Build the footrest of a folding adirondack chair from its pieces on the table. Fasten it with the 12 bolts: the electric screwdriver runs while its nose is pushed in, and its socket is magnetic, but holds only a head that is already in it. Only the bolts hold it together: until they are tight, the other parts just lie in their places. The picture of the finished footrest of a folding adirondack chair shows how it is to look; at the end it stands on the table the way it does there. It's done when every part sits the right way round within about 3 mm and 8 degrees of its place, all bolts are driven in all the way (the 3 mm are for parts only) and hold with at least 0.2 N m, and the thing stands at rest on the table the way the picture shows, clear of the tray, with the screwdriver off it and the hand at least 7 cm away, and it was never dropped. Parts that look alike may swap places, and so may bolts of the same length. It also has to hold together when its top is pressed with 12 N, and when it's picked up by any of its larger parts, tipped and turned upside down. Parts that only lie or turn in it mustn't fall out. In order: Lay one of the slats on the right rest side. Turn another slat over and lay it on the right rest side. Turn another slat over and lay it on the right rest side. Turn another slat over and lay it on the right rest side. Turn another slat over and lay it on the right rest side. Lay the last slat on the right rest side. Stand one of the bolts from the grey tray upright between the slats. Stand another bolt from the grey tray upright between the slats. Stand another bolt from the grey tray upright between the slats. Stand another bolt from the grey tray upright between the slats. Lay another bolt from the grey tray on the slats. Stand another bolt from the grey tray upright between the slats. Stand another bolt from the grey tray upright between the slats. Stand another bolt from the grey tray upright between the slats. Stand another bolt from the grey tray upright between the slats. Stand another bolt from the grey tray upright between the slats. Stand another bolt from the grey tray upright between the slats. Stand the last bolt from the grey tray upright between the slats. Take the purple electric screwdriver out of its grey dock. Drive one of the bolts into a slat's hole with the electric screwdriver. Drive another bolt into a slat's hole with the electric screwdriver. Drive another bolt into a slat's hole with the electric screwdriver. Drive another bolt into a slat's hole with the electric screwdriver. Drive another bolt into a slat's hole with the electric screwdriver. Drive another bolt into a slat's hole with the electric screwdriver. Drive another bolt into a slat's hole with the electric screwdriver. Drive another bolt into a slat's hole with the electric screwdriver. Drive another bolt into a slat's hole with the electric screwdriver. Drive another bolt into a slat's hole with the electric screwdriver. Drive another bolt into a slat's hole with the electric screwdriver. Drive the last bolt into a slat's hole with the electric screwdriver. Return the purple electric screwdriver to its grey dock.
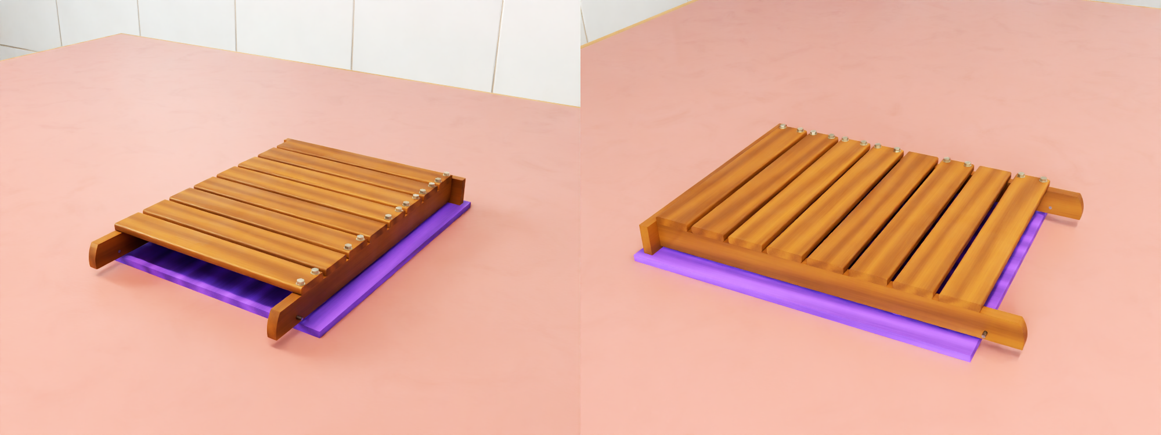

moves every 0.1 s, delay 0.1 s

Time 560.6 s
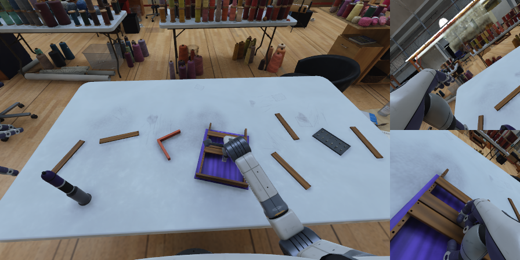C549 R533665353494600501521500598022t517521607i517572607m506545565r490542557l478541552e571635257 L375597311498582557504557418096t515512623i521394624m504394625r487393622l472396602e373554183 E497549

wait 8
R500497498498500500500t498492503i498510504m500499504r500499504l500499504
R500491494496500498500i498512504m500499507r500499506
R499489492494500497500t499492504i498516508m500499507r500499506l501499505
R499492493494500497500t499495506i499508507m500500505r500500504l501499504
R499496496496500498500t500496505i500501504m500500503r500500503
